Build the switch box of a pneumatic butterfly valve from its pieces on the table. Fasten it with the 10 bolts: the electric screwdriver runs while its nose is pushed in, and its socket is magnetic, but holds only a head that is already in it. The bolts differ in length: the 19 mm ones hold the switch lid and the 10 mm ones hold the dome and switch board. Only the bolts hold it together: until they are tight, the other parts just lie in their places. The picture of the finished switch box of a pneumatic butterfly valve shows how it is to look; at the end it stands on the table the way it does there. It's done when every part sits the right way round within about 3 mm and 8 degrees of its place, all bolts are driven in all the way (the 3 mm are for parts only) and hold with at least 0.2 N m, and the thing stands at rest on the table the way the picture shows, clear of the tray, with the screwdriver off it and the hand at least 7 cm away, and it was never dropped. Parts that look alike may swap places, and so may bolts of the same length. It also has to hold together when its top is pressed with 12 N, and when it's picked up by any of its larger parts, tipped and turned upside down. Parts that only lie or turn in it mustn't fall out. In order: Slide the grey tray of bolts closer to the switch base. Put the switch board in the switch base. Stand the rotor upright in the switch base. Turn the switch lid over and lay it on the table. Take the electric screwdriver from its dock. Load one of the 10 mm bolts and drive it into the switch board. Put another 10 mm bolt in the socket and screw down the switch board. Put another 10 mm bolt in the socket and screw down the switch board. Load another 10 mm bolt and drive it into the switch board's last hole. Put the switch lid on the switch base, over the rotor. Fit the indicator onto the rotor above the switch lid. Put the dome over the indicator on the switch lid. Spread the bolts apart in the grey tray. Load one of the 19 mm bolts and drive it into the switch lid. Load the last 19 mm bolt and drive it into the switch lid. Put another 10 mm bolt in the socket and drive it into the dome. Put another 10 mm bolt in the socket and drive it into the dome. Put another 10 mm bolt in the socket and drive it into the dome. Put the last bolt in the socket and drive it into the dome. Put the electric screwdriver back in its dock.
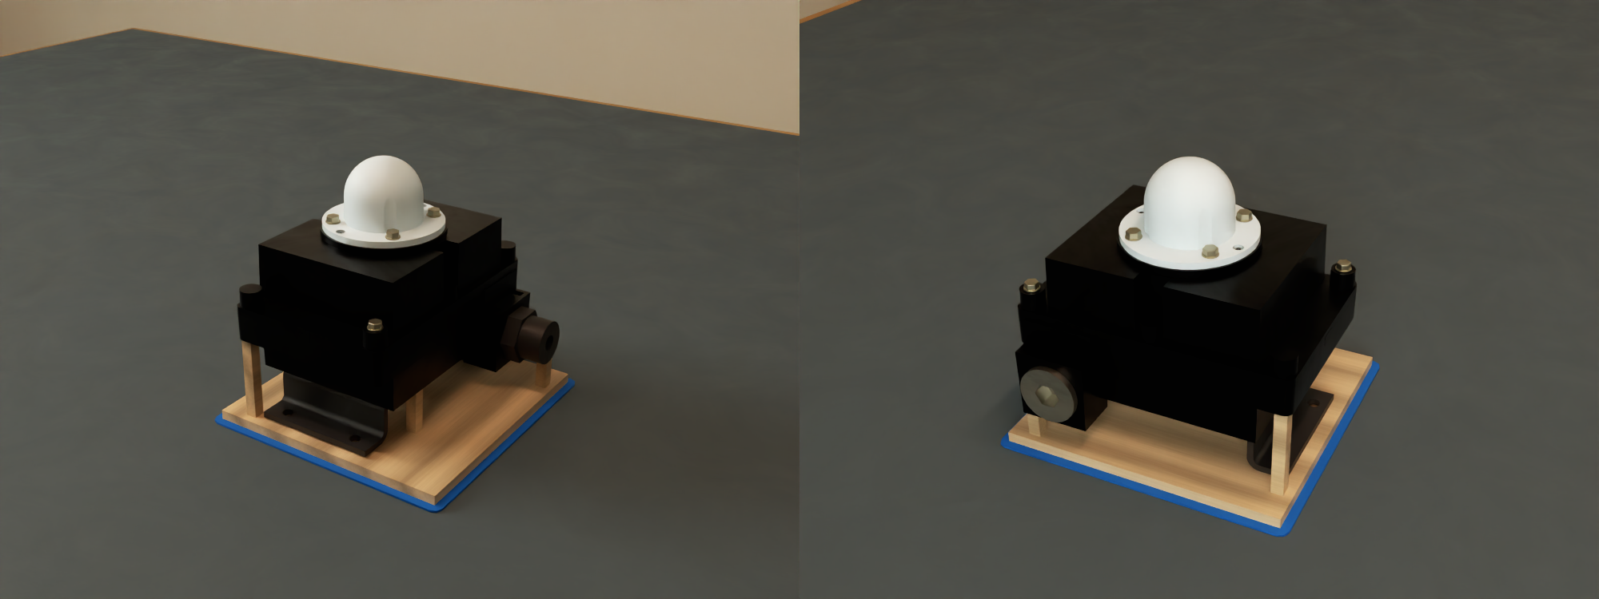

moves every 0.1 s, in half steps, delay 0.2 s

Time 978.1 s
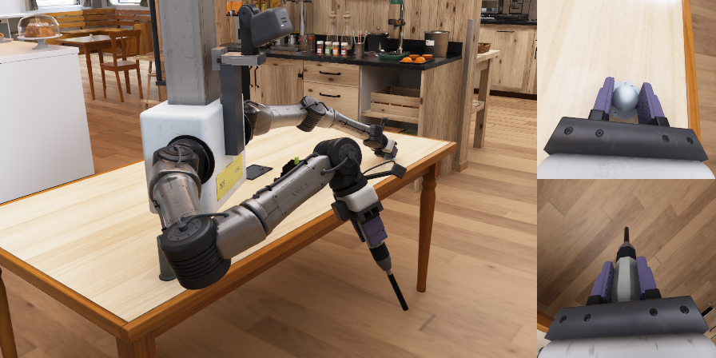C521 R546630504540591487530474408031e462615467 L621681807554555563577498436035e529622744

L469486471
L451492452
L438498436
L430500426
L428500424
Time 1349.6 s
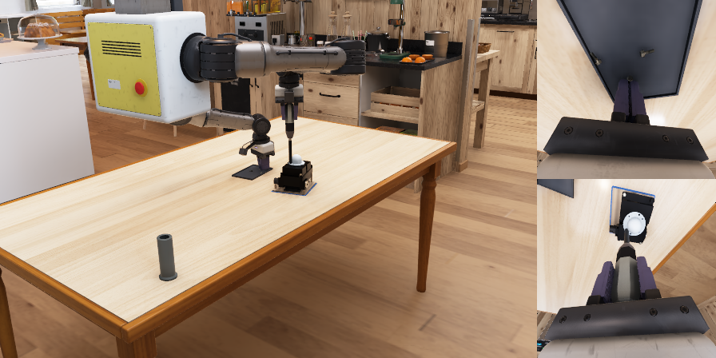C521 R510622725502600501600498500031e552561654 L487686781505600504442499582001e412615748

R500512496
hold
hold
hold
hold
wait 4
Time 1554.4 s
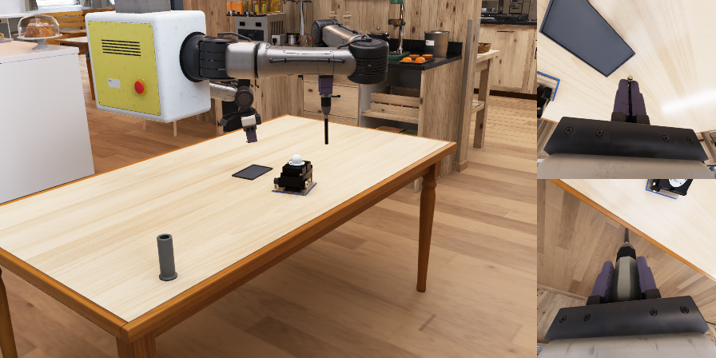C521 R538592685502600502487498599031e558556608 L477660789513599508496493600001e392591773

R460510551502406500500 L507504474539566479500
R460510551502404500500 L505504474545564483500
R460512551500404500500 L507506472550560486500
R458510551500404498500e494504566 L505506472552558486500
R458510551500406498500 L507504472554556486500e480512499
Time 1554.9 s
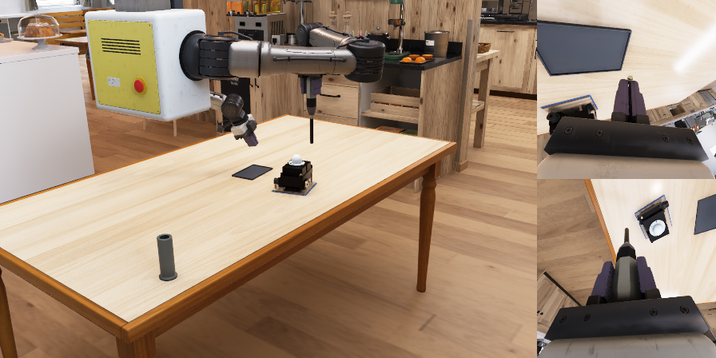C521 R529595698500600503418498557031e558559624 L480660782541588523547458578001e382592774

R458510551500404498500 L505504472556554490500
R458508553502404500500 L505498474560552492500
R460514553500404500500 L503506472564546494500
R456512549500404500500 L503500472568542494500
R456512551500404498500 L503500470570538496500
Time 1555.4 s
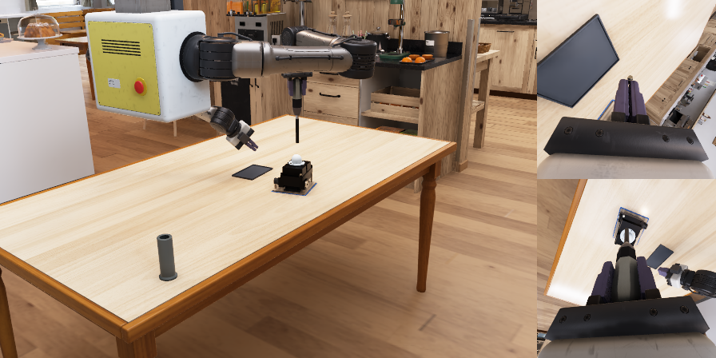C521 R519599713499600502403499475031e556560641 L482661774564568536566428519001e377595773

R458512551502404498500 L505500472572536496500
R458512551502404498500 L503502470574534498500
R456512551500404500500 L503504470576528500500
R456510551500404500500e470496559 L503500472578522500500e518522485
R456510551500404498500 L503500472578518500500
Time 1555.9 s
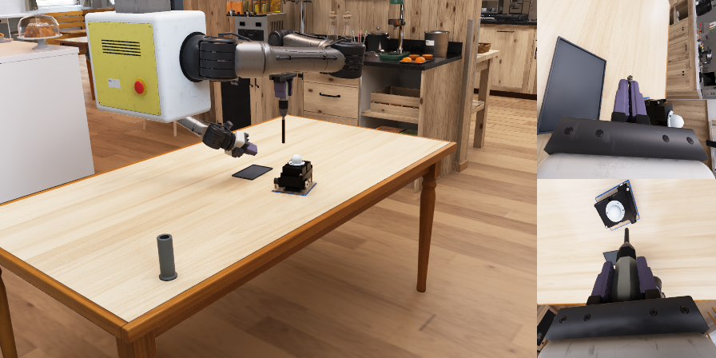C521 R507602727498600501454500411031e550562656 L482662765580540545559435452001e376603769

R458510551502404498500 L503498474576514502500
R458510551500404498500 L503502472570512502500
R458510551500404500500 L501502478554510502500
R456510553502404500500 L500500486534506499500
R456512553502404498500e458496551 L500498496518502501500
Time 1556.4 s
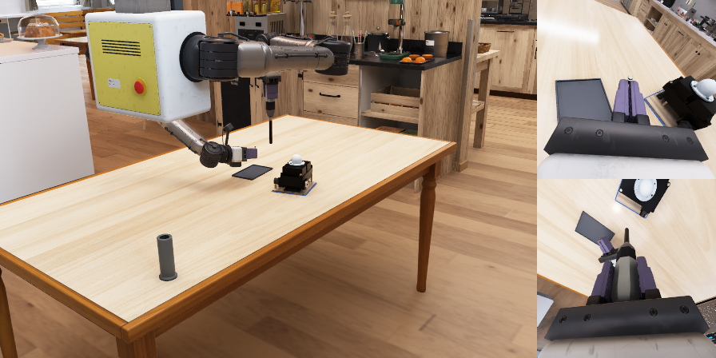C521 R495606740500600499537500407031e542562671 L482663757587509548549483415001e381609764

R456510551502404498500
R460510549500408498500
R465510547500414498500
R473508535500434498500
R483504521500458500500
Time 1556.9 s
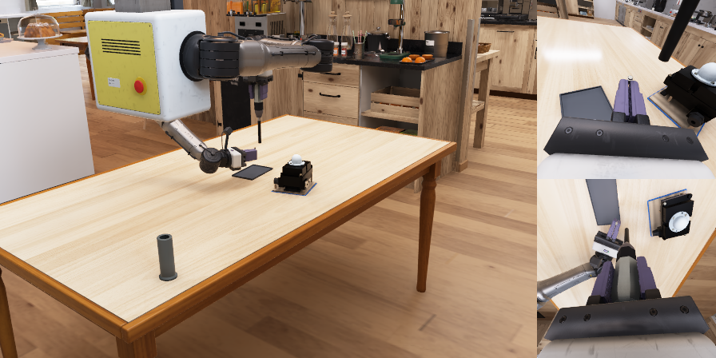C521 R483609752501600500594499466031e531562684 L482663755588501547547498412001e382610763

R494502508500480500500
R498502502
hold
R502500500
R502500500
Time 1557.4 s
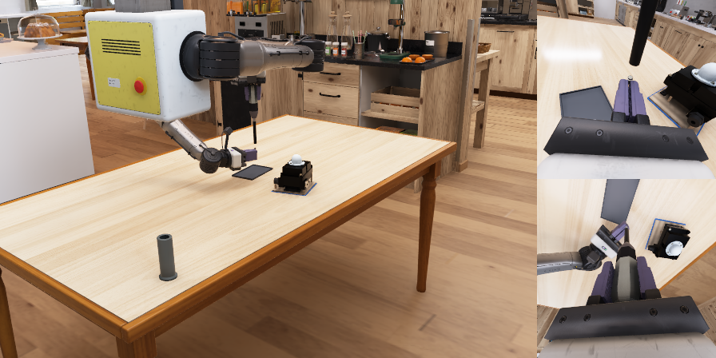C521 R479611757502600500600498500031e526563689 L482663755588502547547498412001e382610763

hold
R500500500
R498500500
hold
hold
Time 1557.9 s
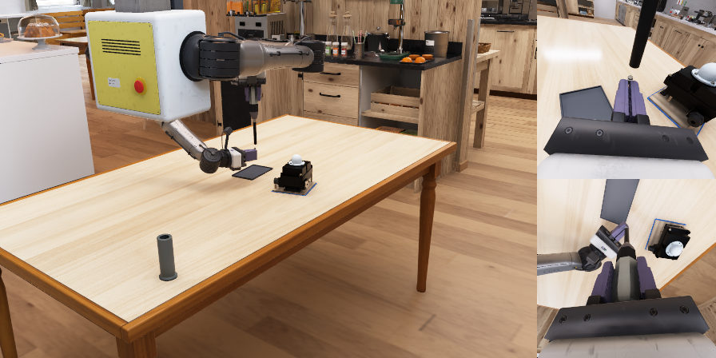C521 R479611757502600500600498499031e526563688 L482663755588502547547498412001e382610763

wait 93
L500496500
L498490498
L498486500500500498500
L500486500e502490510
Re502494500 L502488502
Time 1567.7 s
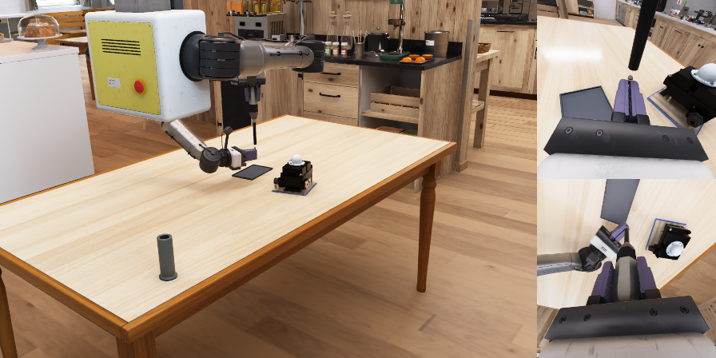C521 R478611757502600500600498499031e526563689 L482662755588502547547498412001e382610764

L504490502
L504492502
L504496502
L504498502
L504498502
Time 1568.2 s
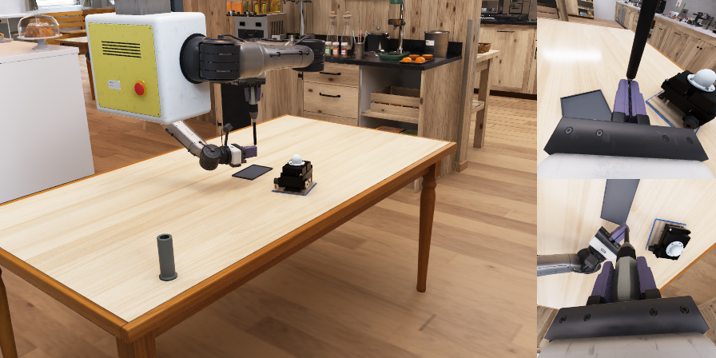C521 R478611757502600500600498499031e526563689 L482659755588501547547497412001e382609765

L502498502496500508500
L498498500489500518500
L494498498487500524500
L492498498489502522500
L494498498493502516500
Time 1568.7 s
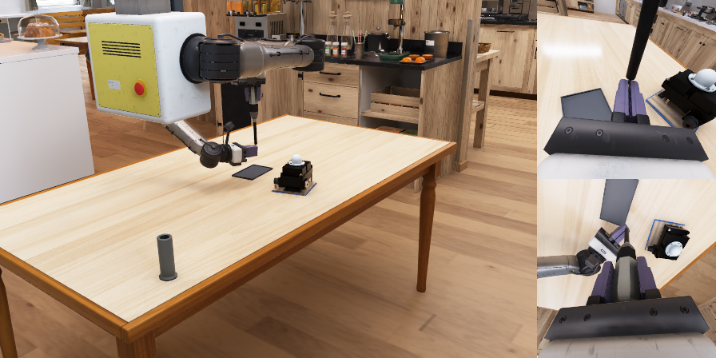C521 R479611757503600501600497499031e526562689 L483659755588508547547497412001e382607766

hold
hold
hold
L500498500
hold
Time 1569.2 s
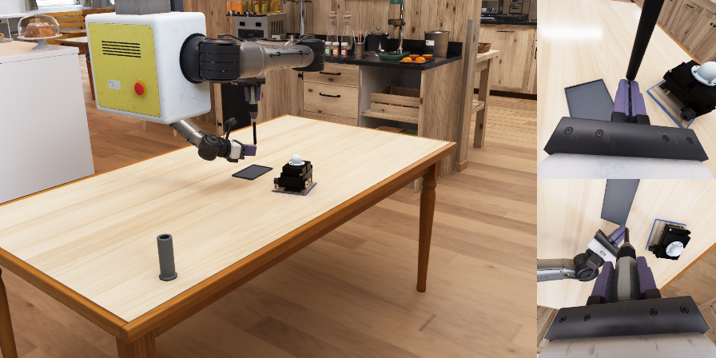C521 R478611757502600501600498499031e526563689 L481660754587521545547498412001e381603769

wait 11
L500500500
R500500500500480500500
R500500500500446500500
R500500500500424500500 L500500502
R502500500500420500500
R502500500500460500500
R502498500500532500500e500496500
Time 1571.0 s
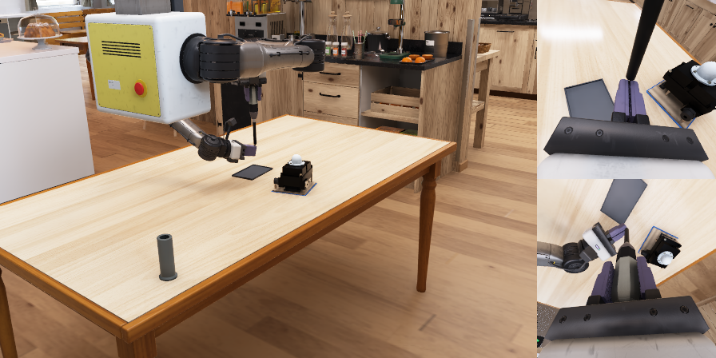C521 R478611756502600501595498530031e526563688 L481660754587520545547498412001e381604769

R500498500500588500500
R500500500500610500500
R500500500498614500500
R500498500498612500500e496500504
R502498500498588500500
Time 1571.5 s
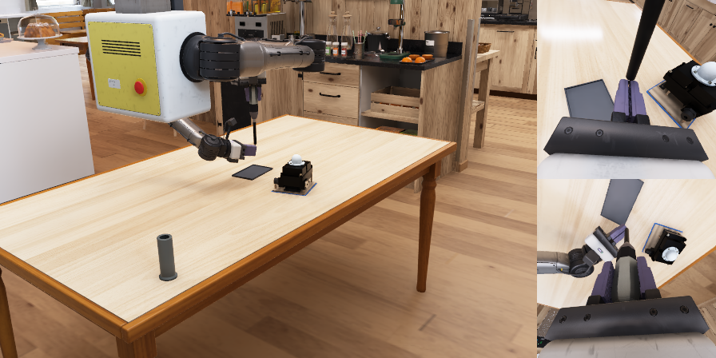C521 R479611757502600501600499491031e526564688 L481660755587520545547498412001e381603768

R502498500500546500500 L500498500
L500498500
L500498500
R500498500498500498500
L502498500
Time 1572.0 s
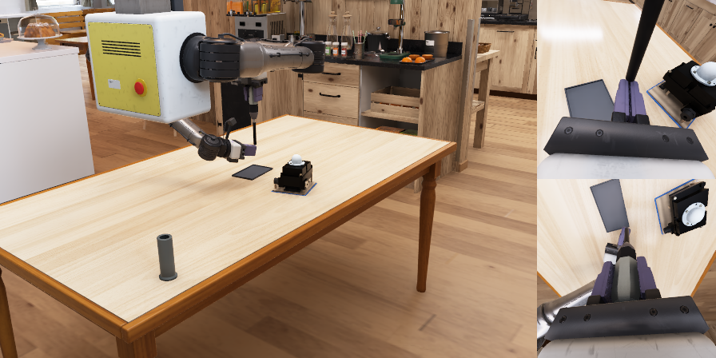C521 R479612758501600500583499444031e526564688 L481659754587520545547498412001e381603769

R500498500
hold
hold
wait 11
R500498500500490500500 L500502502
R500498500500450500500
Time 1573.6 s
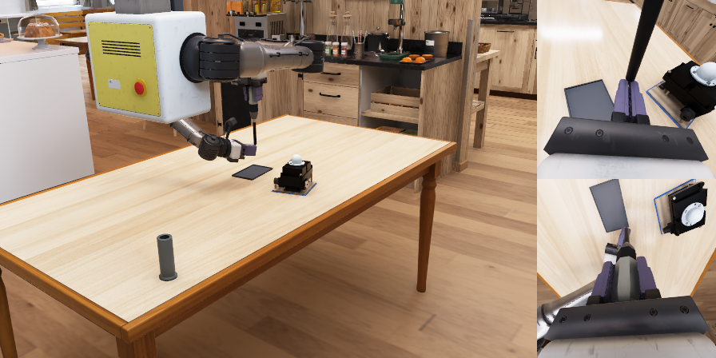C521 R479611758502600500583498444031e526564689 L482659754587520545547498412001e381603769

R500498500498412500500 L498502500
R500498500498392500500
R500498500498392500500e502490498
R500496500500404500500
R500496500500418500500
